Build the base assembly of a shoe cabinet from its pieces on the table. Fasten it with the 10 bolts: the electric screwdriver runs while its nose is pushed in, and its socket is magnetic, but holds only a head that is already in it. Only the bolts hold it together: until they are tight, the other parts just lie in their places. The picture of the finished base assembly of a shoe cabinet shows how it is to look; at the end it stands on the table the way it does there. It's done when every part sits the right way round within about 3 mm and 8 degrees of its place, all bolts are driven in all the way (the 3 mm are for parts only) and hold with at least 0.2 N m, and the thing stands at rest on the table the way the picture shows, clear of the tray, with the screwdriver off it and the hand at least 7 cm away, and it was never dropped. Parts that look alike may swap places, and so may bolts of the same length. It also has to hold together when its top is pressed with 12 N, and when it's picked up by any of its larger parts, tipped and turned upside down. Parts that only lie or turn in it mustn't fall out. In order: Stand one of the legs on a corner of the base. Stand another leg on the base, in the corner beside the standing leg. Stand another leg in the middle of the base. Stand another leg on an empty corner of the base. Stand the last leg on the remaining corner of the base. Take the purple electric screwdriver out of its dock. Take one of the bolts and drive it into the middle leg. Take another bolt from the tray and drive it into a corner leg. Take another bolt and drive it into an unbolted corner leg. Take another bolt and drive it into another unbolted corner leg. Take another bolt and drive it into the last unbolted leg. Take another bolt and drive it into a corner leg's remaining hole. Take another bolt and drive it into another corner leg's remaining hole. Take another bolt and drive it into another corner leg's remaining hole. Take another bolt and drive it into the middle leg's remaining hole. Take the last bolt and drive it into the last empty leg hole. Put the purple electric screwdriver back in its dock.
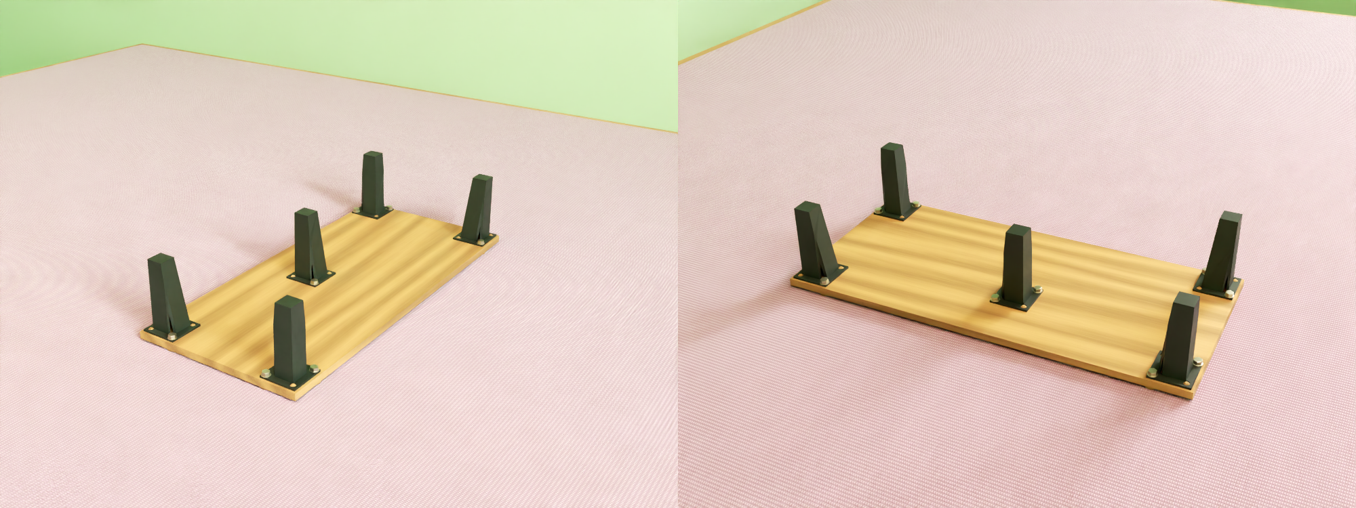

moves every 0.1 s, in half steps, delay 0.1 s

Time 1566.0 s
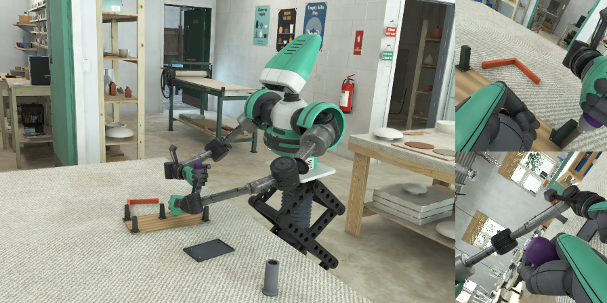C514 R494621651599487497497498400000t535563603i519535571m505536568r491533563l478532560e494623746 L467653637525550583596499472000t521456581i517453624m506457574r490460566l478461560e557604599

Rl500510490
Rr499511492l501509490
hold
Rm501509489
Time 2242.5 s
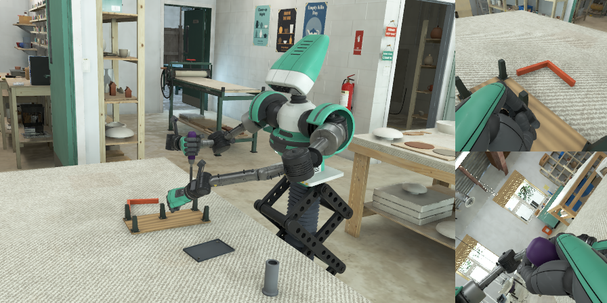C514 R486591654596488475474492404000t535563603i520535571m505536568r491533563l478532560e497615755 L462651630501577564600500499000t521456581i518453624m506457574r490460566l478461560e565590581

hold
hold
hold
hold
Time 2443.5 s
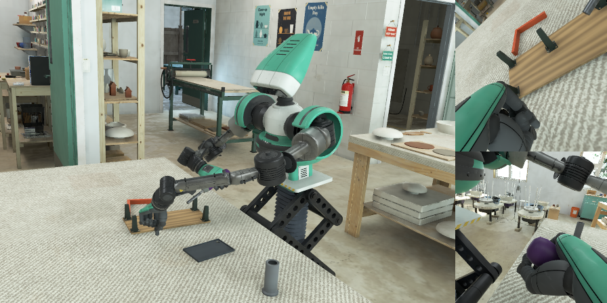C514 R512636643562578502548464420000t536563603i520535571m506536568r491533563l478532560e486622739 L448658584501600499559499419000t521456581i518452624m506457574r490460566l478461560e540590569

hold
hold
hold
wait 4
B499502500
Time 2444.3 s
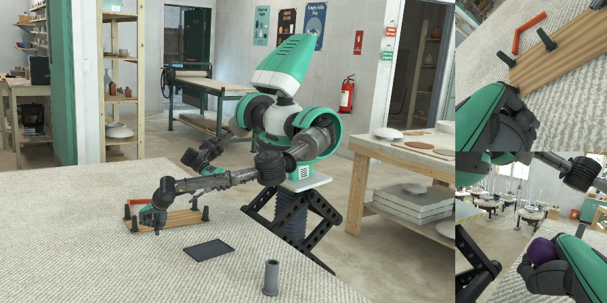C514 R513638643561580501549463421000t536563603i520535571m506536568r490533563l478532560e488622741 L448658584501600499559499419000t521456581i518452624m506457574r490460566l478461560e540590569

Rr499512493l500508490 B498510500
B495520500
B492531500
Rm501509488 L506498494502500502500 B489539500
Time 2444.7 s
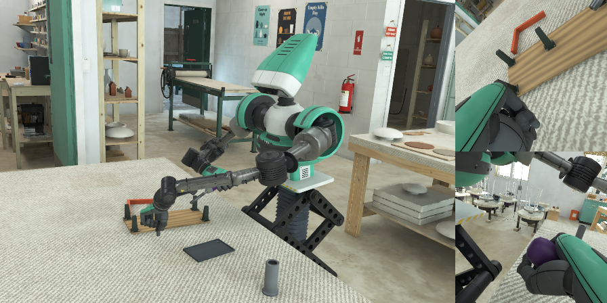C514 R516638640561579500549463421000t536563603i520535571m506536568r491533563l478532560e493622735 L451658580501600499559498419000t521456581i518452624m506457574r490460566l478461560e546590563

B488546499
B487550499
B487553499
Rr499511492 B486552500
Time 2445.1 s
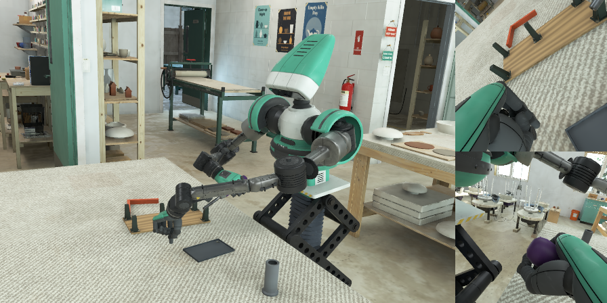C514 R529637627561580501549463421000t536563603i520535571m505536568r491533563l478532560e504622724 L464658567501600499559499419000t521456581i518452624m506457574r490460566l478461560e556590552

B487549500
B488544499
B491536499
R496498502 B493527500
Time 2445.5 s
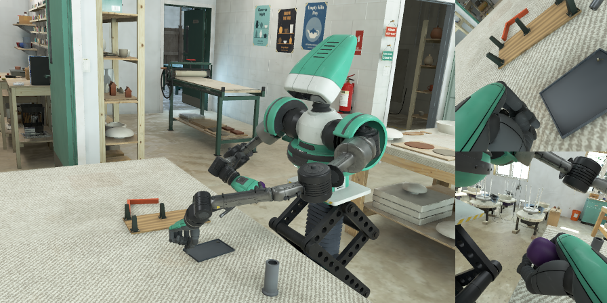C514 R544637612560580501549464421000t536563603i520535571m505536568r491533563l478532560e519622710 L479658552500600500559500419000t521456581i518452624m506457574r490460566l478461560e571590537

B496516500
hold
Rm501509489
hold
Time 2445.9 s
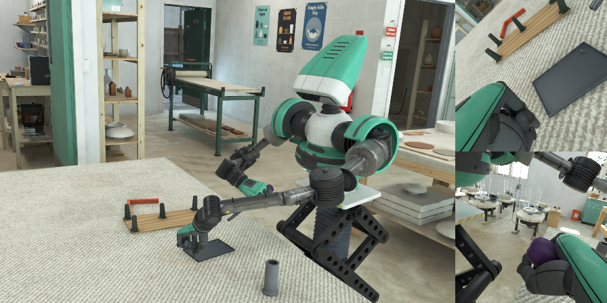C514 R549637606560580501549464421000t536563603i520535571m505536568r491533563l478532560e524622704 L484658547500600500559500419000t521456581i518452624m506457574r490460566l478461560e576590532

Rl501509490
hold
hold
hold
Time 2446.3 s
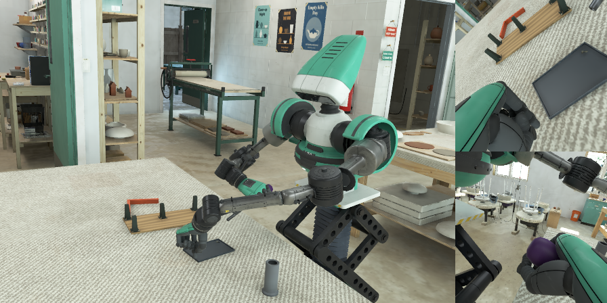C514 R549637606561580500549463421000t536563603i520535571m505536568r491533563l478532560e524622704 L484658547500600499559499419000t521456581i518452624m506457574r490460566l478461560e576590532

hold
hold
hold
Ri501510484
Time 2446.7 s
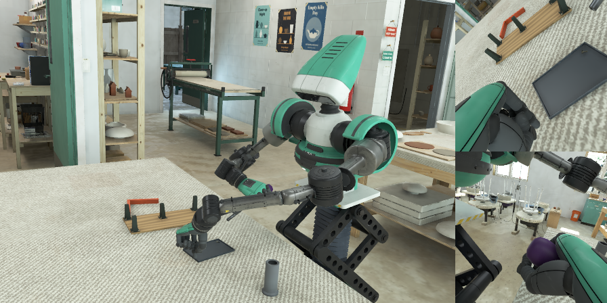C514 R549637607561580500549463421000t536563603i520535571m505536568r491533563l478532560e524622704 L484658547500600499559499419000t521456581i518452624m506457574r490460566l478461560e576590532

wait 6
Rl500508490
hold
hold
hold
Ri502510484
hold
R500502500
R500512500
R500528502
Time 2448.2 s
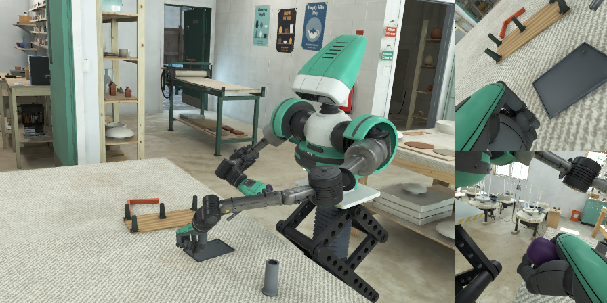C514 R549638607561580500549463421000t535563603i520535571m505536568r491533563l478532560e524622704 L484658547500600499559499419000t521456581i518452624m506457574r490460566l478461560e576590532

R500548502
R498562500
R498566498
R500556500
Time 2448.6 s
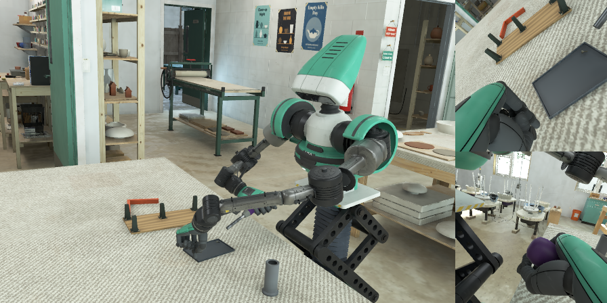C514 R549649607561579501549463421000t535563603i520535571m505536568r491533563l478532560e527625704 L484658547500600499559499419000t521456581i518452624m506457574r490460566l478461560e576590532

R502540500500500504500
R502522500l501509490
hold
hold
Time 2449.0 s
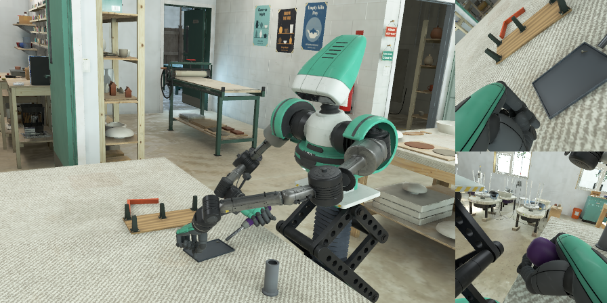C514 R549657606560580501549464421000t535563603i520535571m505536568r491533563l478532560e529626703 L484658547500600499559499419000t521456581i518452624m506457574r490460566l478461560e576590532

hold
hold
hold
hold
hold
hold
hold
hold
hold
hold
Rl500509490
hold
hold
hold
Ri502510483
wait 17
Rr498511493
hold
hold
hold
Rm501510490
hold
Rl500508490
Rr499511492
